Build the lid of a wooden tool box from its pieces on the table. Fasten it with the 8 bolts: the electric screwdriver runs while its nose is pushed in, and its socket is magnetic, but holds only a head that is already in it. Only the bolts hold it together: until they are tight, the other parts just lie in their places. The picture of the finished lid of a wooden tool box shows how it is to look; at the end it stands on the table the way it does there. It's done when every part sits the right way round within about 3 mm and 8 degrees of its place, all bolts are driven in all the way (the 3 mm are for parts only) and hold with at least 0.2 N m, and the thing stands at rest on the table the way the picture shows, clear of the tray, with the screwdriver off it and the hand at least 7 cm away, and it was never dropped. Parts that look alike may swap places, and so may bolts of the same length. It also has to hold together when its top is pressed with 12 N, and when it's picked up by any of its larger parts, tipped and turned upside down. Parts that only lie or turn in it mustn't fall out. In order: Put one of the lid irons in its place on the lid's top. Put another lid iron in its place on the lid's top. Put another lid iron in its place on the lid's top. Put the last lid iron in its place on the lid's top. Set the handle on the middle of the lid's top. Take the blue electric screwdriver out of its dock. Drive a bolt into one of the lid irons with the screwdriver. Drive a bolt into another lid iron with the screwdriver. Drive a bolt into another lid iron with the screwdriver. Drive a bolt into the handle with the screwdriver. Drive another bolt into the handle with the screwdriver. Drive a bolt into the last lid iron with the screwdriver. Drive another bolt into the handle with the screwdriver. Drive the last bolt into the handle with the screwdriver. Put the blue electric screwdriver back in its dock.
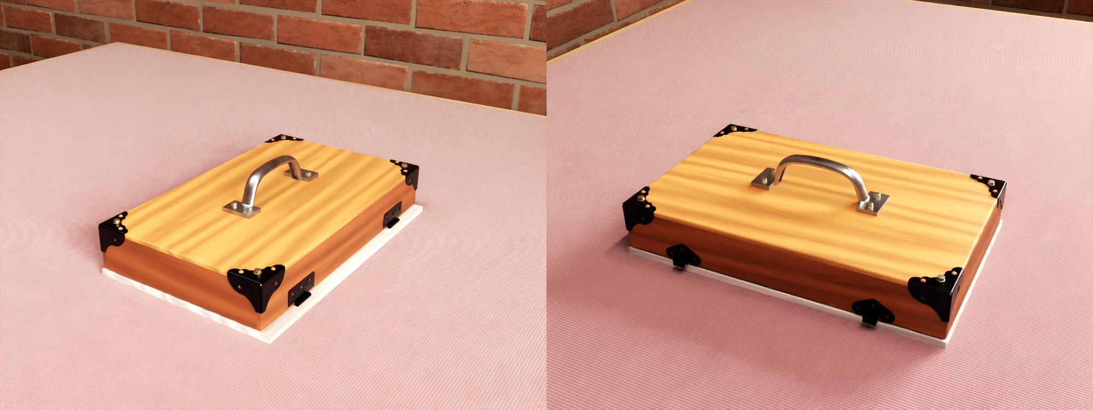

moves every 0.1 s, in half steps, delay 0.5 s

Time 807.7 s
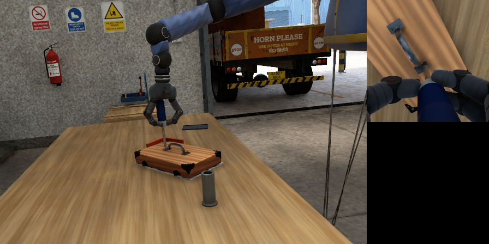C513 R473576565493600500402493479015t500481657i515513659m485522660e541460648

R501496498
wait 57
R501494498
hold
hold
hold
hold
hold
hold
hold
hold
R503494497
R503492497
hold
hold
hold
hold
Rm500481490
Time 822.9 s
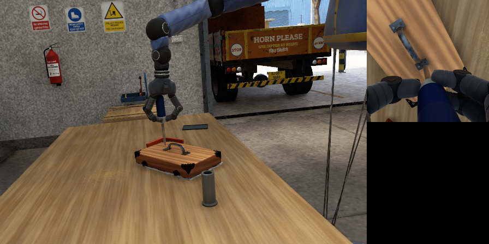C513 R473572566493600500402494479015t500480657i515513659m485522660e539453649

hold
hold
hold
hold
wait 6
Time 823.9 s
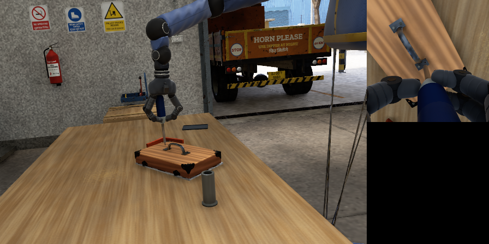C513 R473572566493600500402494479015t500480657i515513659m485522660e539453649

hold
hold
hold
hold
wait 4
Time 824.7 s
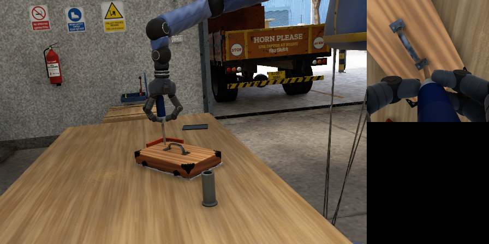C513 R473572566493600500402494479015t500480657i515513659m485522660e539453649

R503498497499500502500
R505500497
R507500496497500503500
R505498495497500505500
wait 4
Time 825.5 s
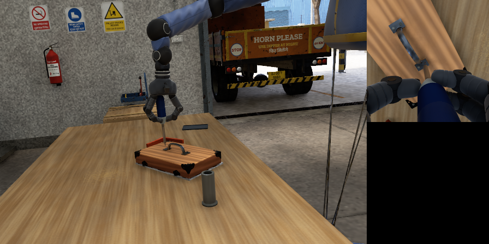C513 R474573566493600500402493479015t500480657i515513659m485522660e540454650

hold
hold
hold
hold
